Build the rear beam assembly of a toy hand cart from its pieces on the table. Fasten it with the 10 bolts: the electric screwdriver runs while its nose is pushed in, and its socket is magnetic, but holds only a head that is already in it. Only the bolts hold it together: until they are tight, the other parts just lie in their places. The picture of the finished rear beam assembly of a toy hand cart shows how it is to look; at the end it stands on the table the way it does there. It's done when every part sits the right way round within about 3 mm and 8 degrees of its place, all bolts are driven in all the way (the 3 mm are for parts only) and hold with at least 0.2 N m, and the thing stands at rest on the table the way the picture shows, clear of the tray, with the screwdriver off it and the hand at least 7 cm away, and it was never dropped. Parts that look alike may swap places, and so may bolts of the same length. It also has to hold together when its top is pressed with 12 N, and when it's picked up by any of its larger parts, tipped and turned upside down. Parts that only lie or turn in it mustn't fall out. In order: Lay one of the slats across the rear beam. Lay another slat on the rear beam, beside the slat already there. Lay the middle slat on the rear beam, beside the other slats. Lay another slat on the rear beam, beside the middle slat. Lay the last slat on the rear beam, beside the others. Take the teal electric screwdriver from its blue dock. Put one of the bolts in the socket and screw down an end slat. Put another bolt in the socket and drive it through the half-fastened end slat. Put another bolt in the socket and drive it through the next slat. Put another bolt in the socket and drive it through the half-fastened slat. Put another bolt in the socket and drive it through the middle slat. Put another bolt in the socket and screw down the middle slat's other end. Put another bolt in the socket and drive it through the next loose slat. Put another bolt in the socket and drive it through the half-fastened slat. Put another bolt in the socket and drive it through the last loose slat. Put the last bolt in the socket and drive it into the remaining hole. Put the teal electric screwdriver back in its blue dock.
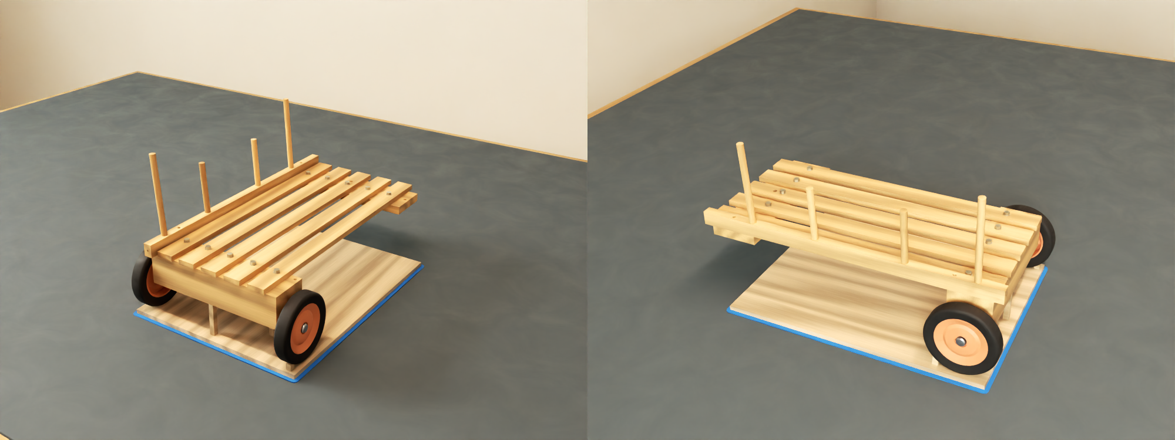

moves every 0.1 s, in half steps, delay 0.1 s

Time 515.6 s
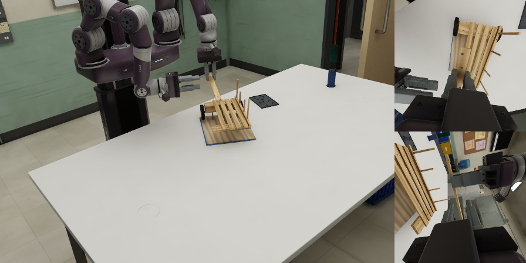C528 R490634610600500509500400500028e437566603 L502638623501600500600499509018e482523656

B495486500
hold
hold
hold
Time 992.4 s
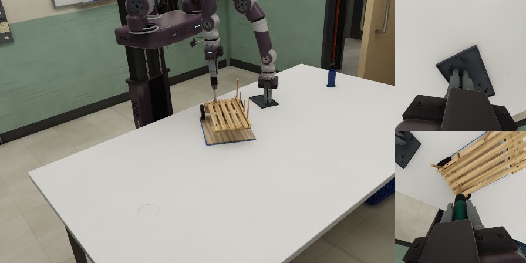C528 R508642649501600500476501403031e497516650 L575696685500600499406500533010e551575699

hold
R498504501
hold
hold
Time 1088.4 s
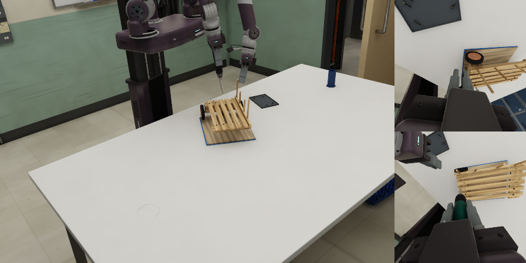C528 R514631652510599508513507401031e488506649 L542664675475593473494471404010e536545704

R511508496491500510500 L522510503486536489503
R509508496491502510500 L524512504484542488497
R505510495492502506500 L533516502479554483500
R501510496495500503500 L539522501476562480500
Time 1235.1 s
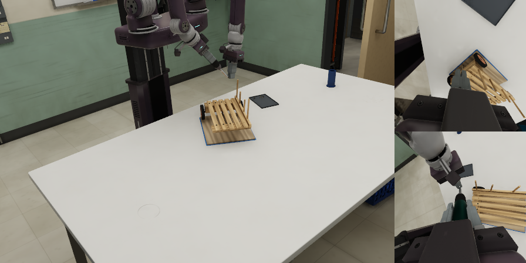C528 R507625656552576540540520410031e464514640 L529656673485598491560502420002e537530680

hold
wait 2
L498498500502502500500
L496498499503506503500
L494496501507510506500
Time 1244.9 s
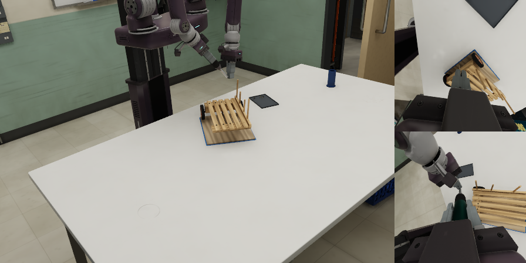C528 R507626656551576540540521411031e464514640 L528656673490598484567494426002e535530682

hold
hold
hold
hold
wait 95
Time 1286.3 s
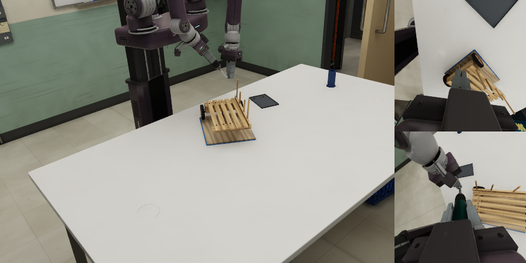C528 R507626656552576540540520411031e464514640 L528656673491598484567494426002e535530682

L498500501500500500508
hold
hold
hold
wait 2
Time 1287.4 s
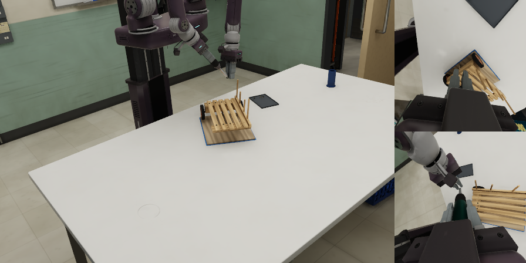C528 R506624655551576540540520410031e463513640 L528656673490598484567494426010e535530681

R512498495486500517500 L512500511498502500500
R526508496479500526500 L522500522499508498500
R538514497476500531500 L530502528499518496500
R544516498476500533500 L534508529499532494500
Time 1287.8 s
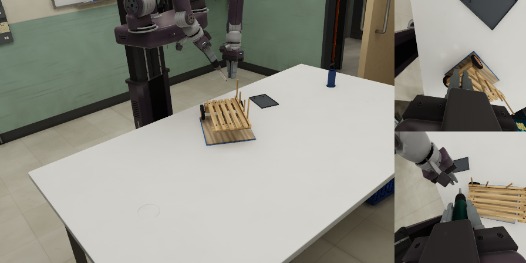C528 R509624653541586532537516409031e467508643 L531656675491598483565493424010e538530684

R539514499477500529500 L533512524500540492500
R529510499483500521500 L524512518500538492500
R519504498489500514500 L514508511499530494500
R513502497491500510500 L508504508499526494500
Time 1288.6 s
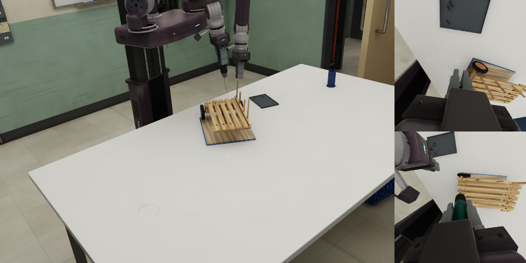C528 R520630652512599509534505406031e494506649 L540660682492599486525488404010e543534691

R517508498489500512500 L518514510500544492500
R513508497489502510500 L518514510500550490500
R507508496493502504500 L523518516500556490500
R502508499496500501500 L526520519500564490500
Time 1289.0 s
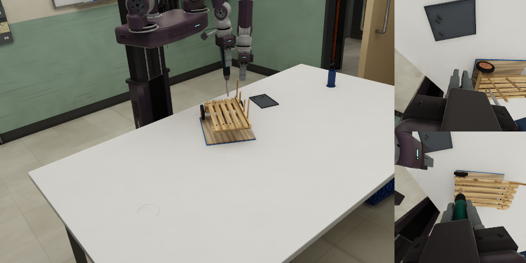C528 R523633652503600502534501406031e498509652 L544664684493599488493488401010e545537693

R500504500 L530522520500570490500
R500500500500500500500 L533524518500572490500
R498498500 L531526518500572490500
L528526519500572490500
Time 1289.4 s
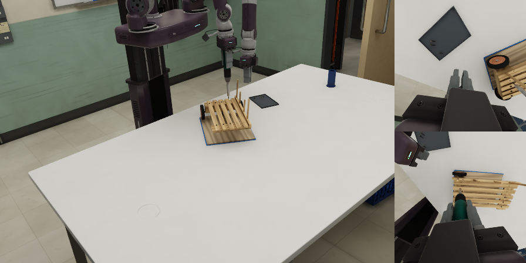C528 R524634652502600501534500406031e499511653 L551669688494599491446490417010e548542697

L528526519502572492500
L528528519502572492500
L533530516502572492500
L533532516502572492500
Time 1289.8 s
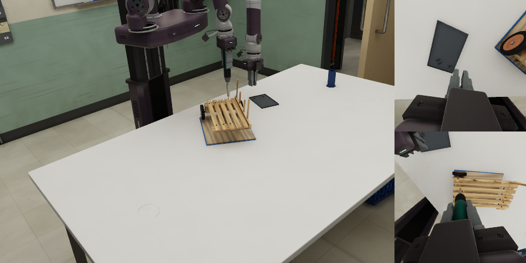C528 R524634652502600501534500406031e499511653 L558675692496600494410494457010e552549699

L530532520504572493500
L530530520504570493500
L531530518503566495500
L525530514501558496500
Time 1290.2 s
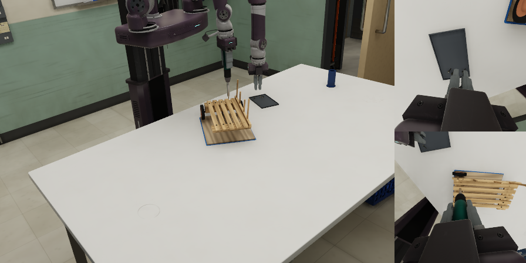C528 R524634652502600501534500406031e499511653 L565682696498600498400498508010e557556701

L520530513501552496500
L514528510503538497500
L509522506503522497500
L503516505500510498500
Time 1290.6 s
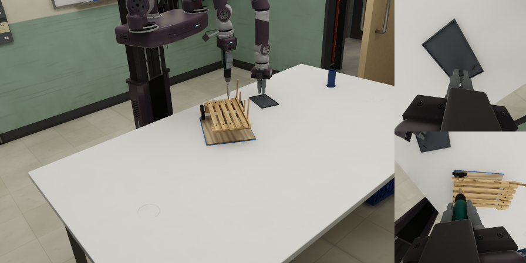C528 R524634652502600501534500406031e499511653 L570689698499600500410500544010e562563702

L500508502
L498502500
hold
hold
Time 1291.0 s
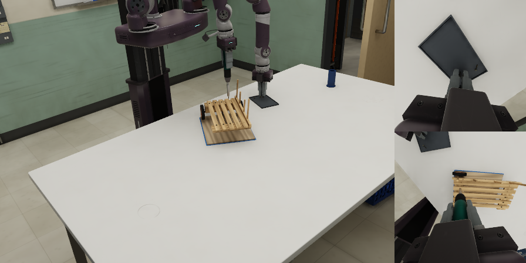C528 R524634652502600501534500406031e499511653 L571692699500600500413500549010e562565702

hold
hold
hold
hold
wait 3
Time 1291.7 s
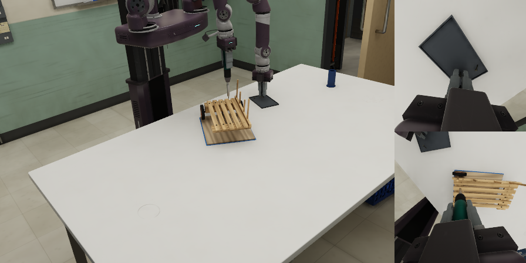C528 R524634652502600501534500406031e499511653 L571692699500600500412500548010e562565702

hold
hold
hold
hold
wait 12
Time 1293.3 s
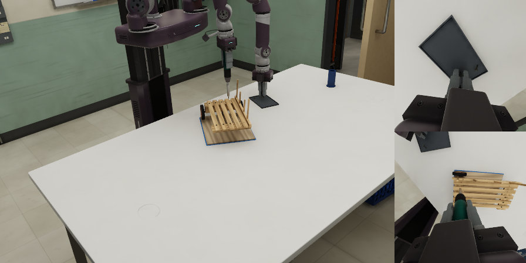C528 R524634652502600501534500406031e499511653 L571692699500600500412500548010e562565702

hold
hold
hold
hold
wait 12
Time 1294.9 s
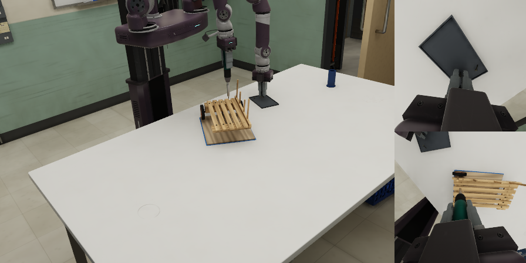C528 R524634652502600501534500406031e499511653 L571692699500600500412500548010e562565702

hold
hold
hold
hold
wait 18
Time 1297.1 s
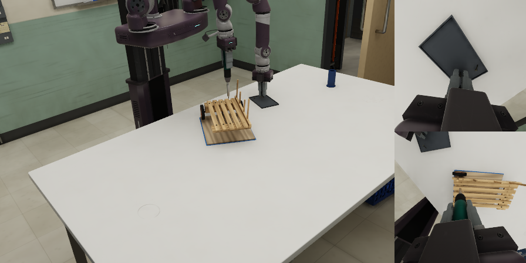C528 R524634652502600501534500406031e499511653 L571692699500600500412500548010e562565702

hold
hold
hold
hold
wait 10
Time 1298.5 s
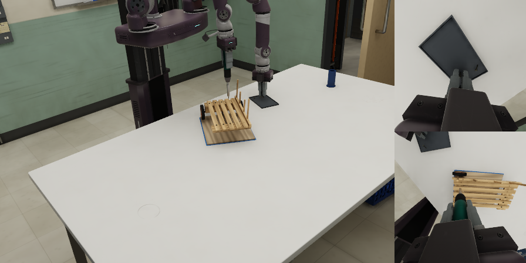C528 R524634652502600501534500406031e499511653 L571692699500600500412500548010e562565702

hold
hold
hold
hold
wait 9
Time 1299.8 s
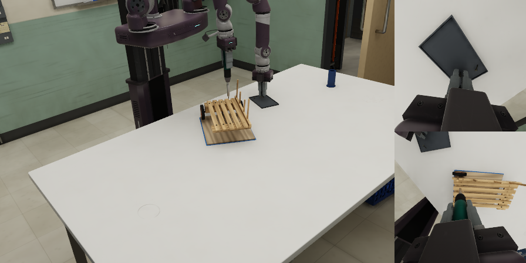C528 R524634652502600501534500406031e499511653 L571692699500600500412500548010e562565702

hold
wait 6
L496498501500500500497
L497500503
L499500506500500500497
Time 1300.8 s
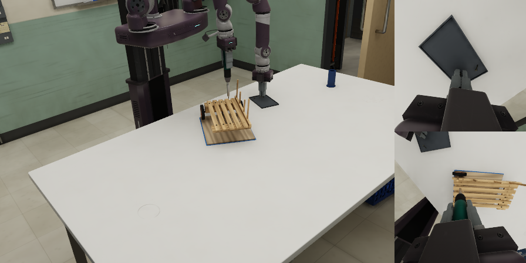C528 R524634652502600501534500406031e499511653 L571692699500600500412500548003e562565702

L499500506
L498502508
L498502508
L498502508
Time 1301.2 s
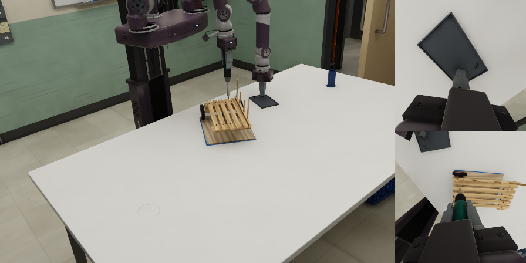C528 R524634652502600501534500406031e499511653 L571693700500600500412500548000e563566703

L499504506
L497506503
L498504501
L498502500
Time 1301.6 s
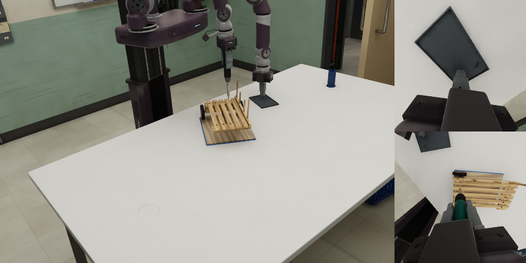C528 R524634652502600501534500406031e499511653 L571694701500600500412500548000e563567704

hold
L496500499
L496500499
L496500499
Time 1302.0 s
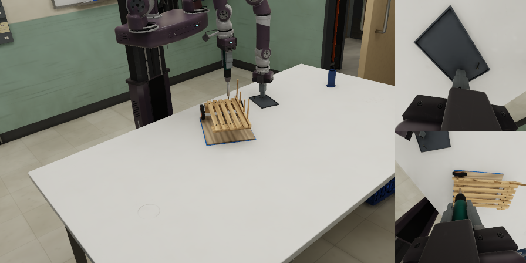C528 R524634652502600501534500406031e499511653 L571695701500600500412500548000e563568704

L496500499
L496502499
L498498500
L496498501
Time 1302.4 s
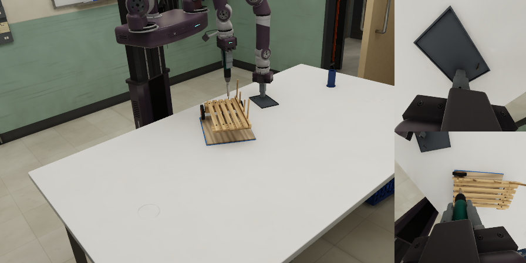C528 R524634652502600501534500406031e499511653 L571695701500600500412500548000e563568704

hold
hold
hold
hold
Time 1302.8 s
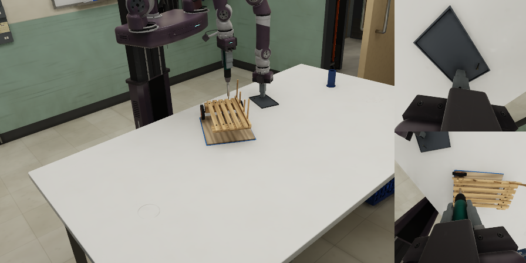C528 R524634652502600501534500406031e499511653 L571695701500600500412500548000e563568704

hold
L498498500
hold
L495498497
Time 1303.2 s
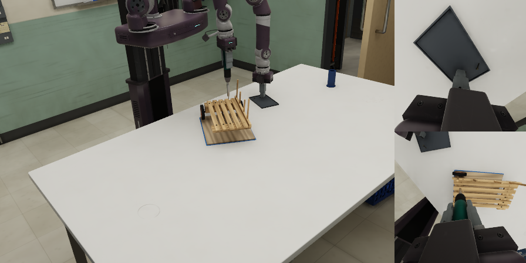C528 R524634652502600501534500406031e499511653 L571695701500600500412500548000e563568704

L493500494
L492500492
L488500489
L489500487
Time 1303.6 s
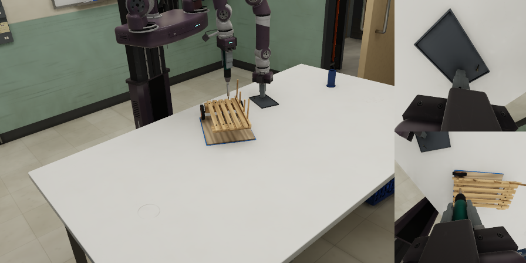C528 R524634652502600501534500406031e499511653 L571695700500600500412500548000e562568703

L490500489
L494498492
hold
hold
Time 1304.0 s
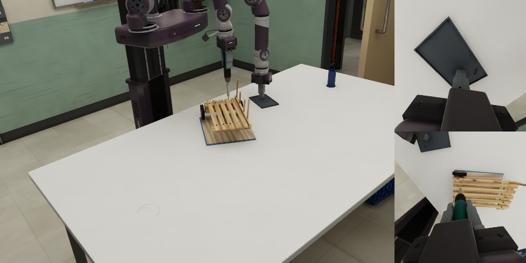C528 R524634652502600501534500406031e499511653 L569695698500600500412500548000e561568701

hold
hold
hold
hold
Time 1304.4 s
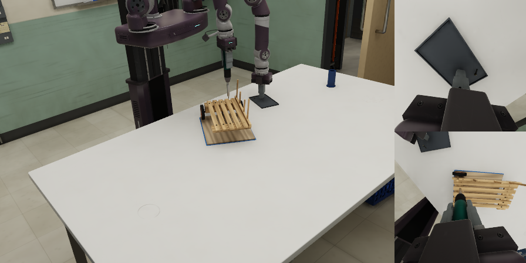C528 R524634652502600501534500406031e499511653 L569695698500600500412500548000e561568701

hold
hold
hold
hold
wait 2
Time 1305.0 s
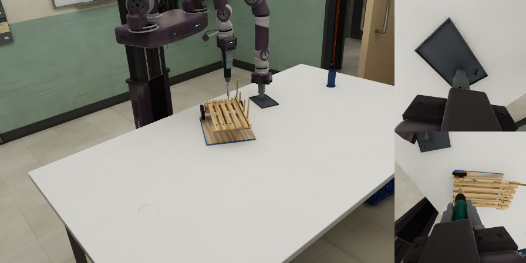C528 R524634652502600501534500406031e499511653 L570695698500600500412500548000e561568701

hold
hold
hold
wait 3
L496494501
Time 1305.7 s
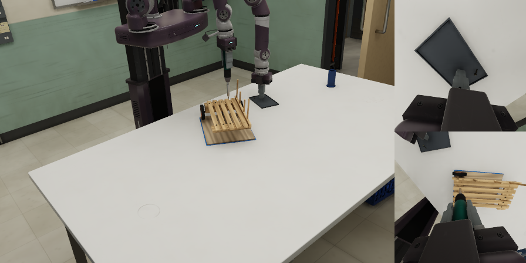C528 R524634652502600501534500406031e499511653 L570695698500600500412500548000e561568701

L496490499
L497488497500500498514
L493488494500500498510
L492486492500498500500
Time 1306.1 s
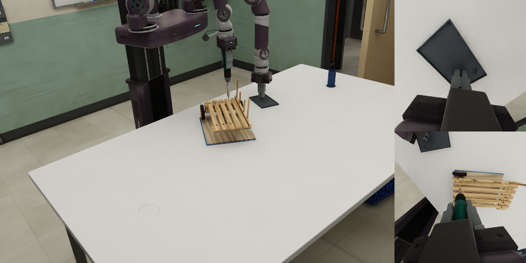C528 R524634652502600501534500406031e499511653 L569693697501600500412500548014e561567701

L490488489
L492494490
L494498492
L495498497
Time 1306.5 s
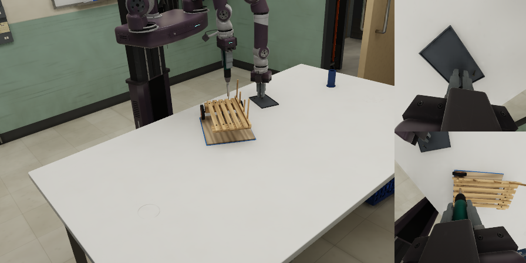C528 R524634652502600501534500406031e499511653 L568692695500600500412500548010e560565699

L494498499
L496498499
hold
hold
hold
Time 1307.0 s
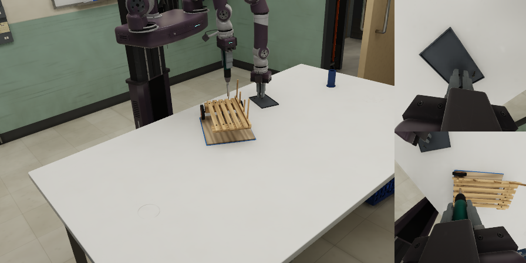C528 R524634652502600501534500406031e499511653 L568692695500600500412500548010e560565698

hold
hold
hold
hold
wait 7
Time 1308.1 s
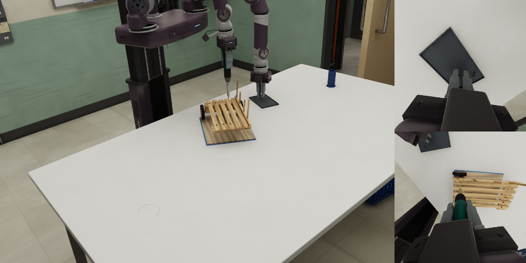C528 R524634652502600501534500406031e499511653 L568692695500600500412500548010e560565698

hold
hold
hold
hold
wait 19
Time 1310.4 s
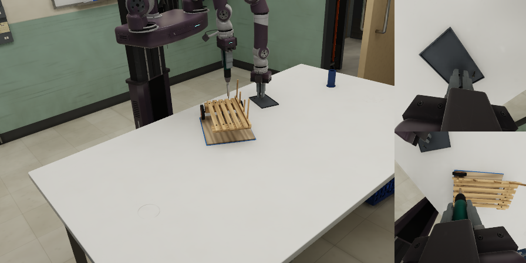C528 R524634652502600501534500406031e499511653 L568692695500600500412500548010e560565698

hold
hold
hold
hold
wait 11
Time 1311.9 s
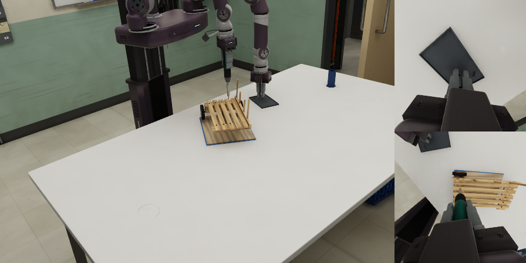C528 R524634652502600501534500406031e499511653 L568692695500600500412500548010e560565698

hold
hold
hold
hold
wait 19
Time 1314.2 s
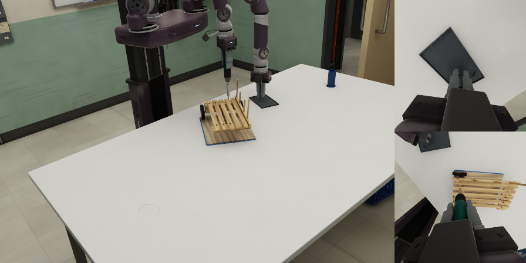C528 R524634652502600501534500406031e499511653 L568692695500600500412500548010e560565698

hold
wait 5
L498500501
L497502503
L497506503
